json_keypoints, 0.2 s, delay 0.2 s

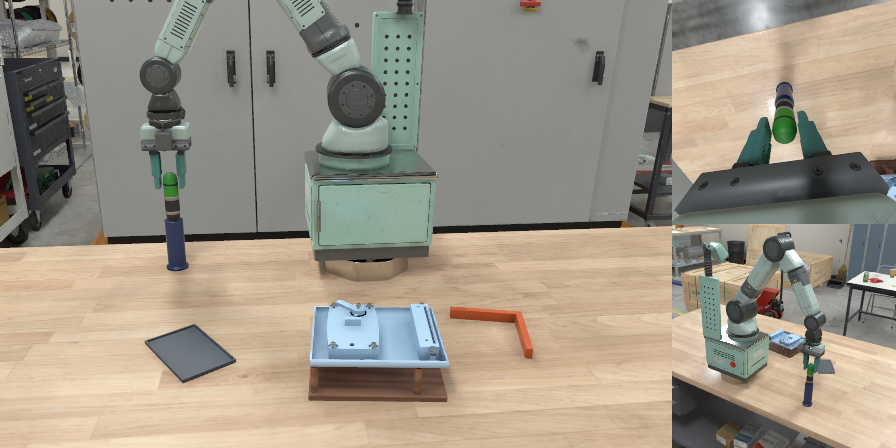R -21 -420 198, 0 0 -100, 0 100 0, 38. Camera 1257 -218 573, -93 11 -35, 11 99 1
{"arm": {"points": [-21.5, -419.8, 317.5, -21.4, -449.3, 197.6, -21.4, -390.9, 197.5]}}

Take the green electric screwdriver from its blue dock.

{"arm": {"points": [-21.5, -419.6, 322.1, -21.4, -430.1, 202.1, -21.4, -409.7, 202.1]}}
